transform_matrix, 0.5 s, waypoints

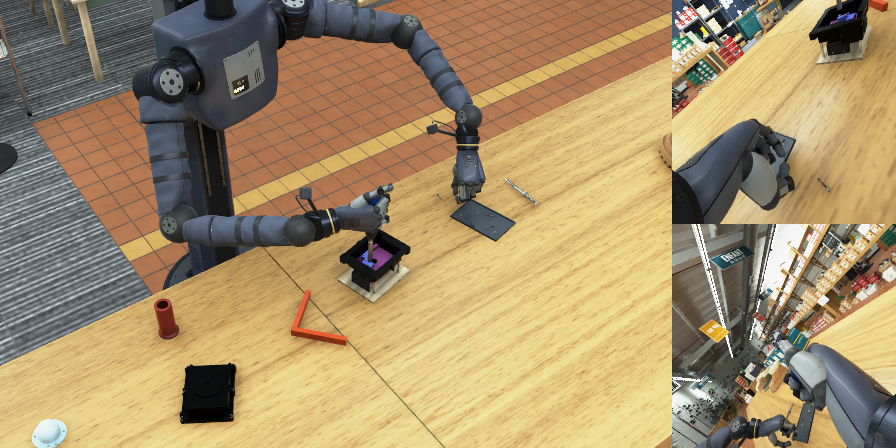R 608 -42 266, -5 99 10, 99 4 11, 0, tips 69 93 79, 21 37 75, 5 30 66, -11 29 65, -28 40 74. L 611 285 28, -10 -9 -99, -75 66 2, 1, tips 17 -35 106, 18 -59 108, 6 -44 74, -10 -41 66, -21 -39 60. Base. Camera 1418 -1171 1415, -48 56 -67, 76 65 -1
right matrix: -0.104 0.993 -0.049 0.608 -0.103 0.039 0.994 -0.042 0.989 0.109 0.098 0.266; gripper: 0.000; thumb: 0.069 0.093 0.079; index: 0.021 0.037 0.075; middle: 0.005 0.030 0.066; ring: -0.011 0.029 0.065; little: -0.028 0.040 0.074
left matrix: -0.652 -0.752 -0.102 0.611 -0.747 0.659 -0.089 0.285 0.134 0.018 -0.991 0.028; gripper: 0.001; thumb: 0.017 -0.035 0.106; index: 0.018 -0.059 0.108; middle: 0.006 -0.044 0.074; ring: -0.010 -0.041 0.066; little: -0.021 -0.039 0.060
base: 0.000 0.000 0.000

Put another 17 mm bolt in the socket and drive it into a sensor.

right matrix: -0.105 0.993 -0.050 0.608 -0.098 0.039 0.994 -0.041 0.990 0.109 0.093 0.267; thumb: 0.064 0.095 0.079; index: 0.021 0.037 0.070; middle: 0.005 0.033 0.061; ring: -0.011 0.031 0.061; little: -0.028 0.040 0.072
left matrix: -0.956 -0.249 -0.158 0.572 -0.242 0.968 -0.062 0.284 0.168 -0.021 -0.986 0.020; little: -0.021 -0.039 0.059
